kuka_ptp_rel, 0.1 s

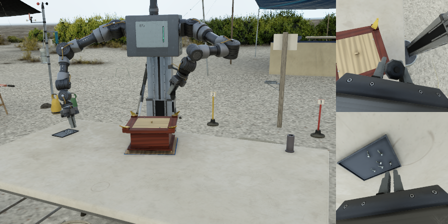R joints 41 66 -104 79 -15 7 43, 350 -503 43, 19 29 -94, -84 54 0, 9. L joints 64 46 -77 112 -69 9 38, 398 168 294, -24 -52 -82, -91 42 0, 31. Torso joints 934. Base. Camera 2355 507 698, -95 -18 -26, -18 98 -2

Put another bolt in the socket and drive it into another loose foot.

R: PTP_REL {A1 -0.39, A2 -0.23, A3 0.00, A4 -0.36, A5 0.38, A6 0.08, A7 -0.04}
R: GRIP(9.7)
L: PTP_REL {A1 -0.01, A2 0.06, A3 0.01, A4 0.12, A5 0.02, A6 -0.04, A7 0.05}
L: GRIP(0.4)
